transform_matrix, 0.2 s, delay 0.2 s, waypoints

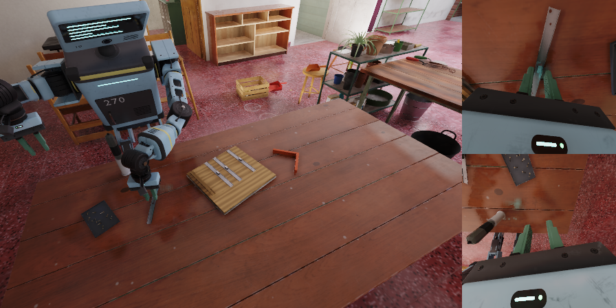R 441 -302 287, 0 0 -100, 26 -97 0, 30. L 596 -2 36, 0 1 -100, -31 -95 -1, 22. Base. Camera 1260 88 766, -70 29 -66, 40 91 -3
right matrix: 0.966 0.259 0.004 0.441 0.259 -0.966 0.001 -0.302 0.005 0.000 -1.000 0.287; gripper: 0.030
left matrix: 0.949 -0.315 0.004 0.596 -0.315 -0.949 0.006 -0.002 0.002 -0.007 -1.000 0.036; gripper: 0.022
base: 0.000 0.000 0.000

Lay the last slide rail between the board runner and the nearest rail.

right matrix: 0.966 0.259 0.004 0.440 0.259 -0.966 0.002 -0.302 0.005 -0.001 -1.000 0.287
left matrix: 0.947 -0.322 0.001 0.598 -0.322 -0.947 0.002 -0.003 0.000 -0.002 -1.000 0.018
